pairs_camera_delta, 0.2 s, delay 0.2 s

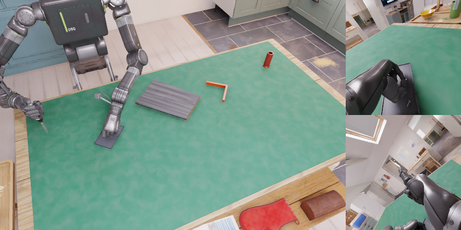R -519 -53 1040, 97 -20 10, 21 69 -70, 0, tips 66 95 80, 22 43 74, 5 42 73, -11 39 71, -29 44 73. L -347 97 1301, -34 58 73, 9 -76 64, 0, tips 18 -41 106, 19 -53 107, 7 -45 63, -10 -43 56, -22 -42 51. Base. Camera 1826, 1 -65 -76

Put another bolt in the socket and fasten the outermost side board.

R: position x=+0 y=+0 z=+0 rotation rx=-0.1 ry=-0.2 rz=+0.2 thumb thumb_x=-1 thumb_y=+1 thumb_z=+0 index index_x=+0 index_y=+1 index_z=-4 middle middle_x=+0 middle_y=+2 middle_z=-5 ring ring_x=+0 ring_y=+1 ring_z=-4 little little_x=+0 little_y=+0 little_z=-1 | L: position x=+0 y=-7 z=-7 rotation rx=+0.1 ry=-0.6 rz=+0.5 grip=+1 thumb thumb_x=+2 thumb_y=-14 thumb_z=-9 index index_x=+3 index_y=+12 index_z=-8 middle middle_x=+0 middle_y=+0 middle_z=+0 ring ring_x=+0 ring_y=+0 ring_z=+0 little little_x=+0 little_y=+1 little_z=+0
